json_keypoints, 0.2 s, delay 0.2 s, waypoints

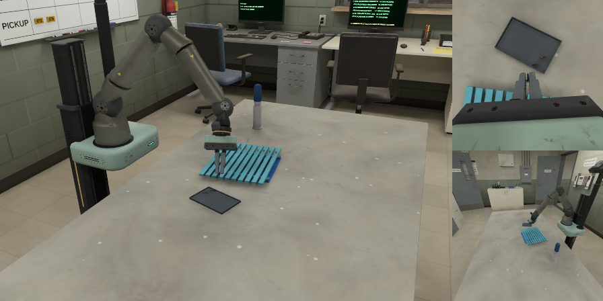R 569 -63 66, 18 -49 -85, -95 -32 -1, 6. Base. Camera 1154 -1168 725, -41 81 -42, 90 44 -2
{"arm": {"points": [548.0, -4.4, 168.3, 581.5, -59.3, 66.1, 557.0, -67.5, 65.8]}, "base": [0.0, 0.0, 0.000]}

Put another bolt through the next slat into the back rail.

{"arm": {"points": [538.5, 39.1, 182.8, 558.4, 14.9, 66.5, 539.1, 9.6, 66.0]}, "base": [0.0, -0.5, 0.000]}
